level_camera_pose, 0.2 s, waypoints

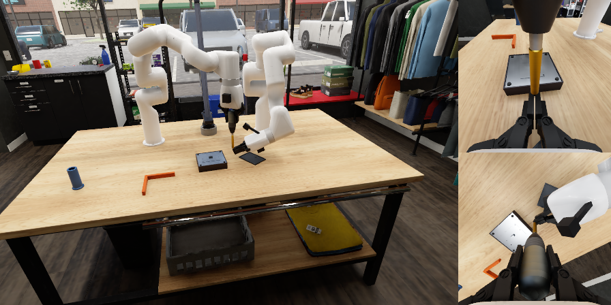R -2 401 1146, 0 100 -1, 88 0 -47, 36. L 22 565 1145, -93 37 -7, -8 0 100, 2. Camera 629, -2 45 89, 100 4 0
R500600536500600499588500453036 L506641536407537493492500600002

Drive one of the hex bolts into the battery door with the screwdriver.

R499600536500600499594500467000 L506641536407537493492500600000
